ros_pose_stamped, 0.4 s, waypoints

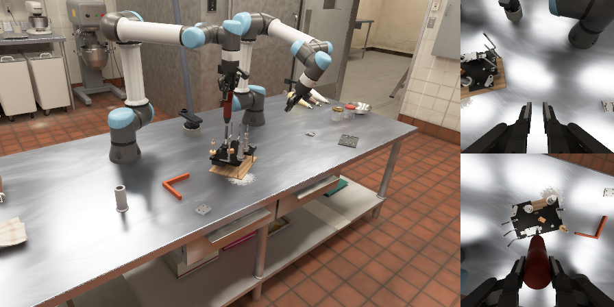R 377 -45 345, -3 0 -100, 26 -97 -1, 36. L 463 271 252, -44 -12 -89, -26 96 0, 18. Camera 1461 -911 775, -68 56 -46, 62 79 4
right_pose: {position: {x: 0.3769, y: -0.0449, z: 0.3454}, orientation: {x: -0.991, y: -0.131, z: 0.014, w: 0.001}}
right_gripper: {position: 0.0364}
left_pose: {position: {x: 0.4635, y: 0.2711, z: 0.2517}, orientation: {x: 0.129, y: -0.963, z: 0.031, w: 0.233}}
left_gripper: {position: 0.0180}

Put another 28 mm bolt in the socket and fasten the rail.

right_pose: {position: {x: 0.3763, y: -0.0455, z: 0.3411}, orientation: {x: -0.991, y: -0.131, z: 0.014, w: 0.000}}
right_gripper: {position: 0.0004}
left_pose: {position: {x: 0.4337, y: 0.3204, z: 0.2702}, orientation: {x: 0.130, y: -0.987, z: 0.012, w: 0.090}}
left_gripper: {position: 0.0174}
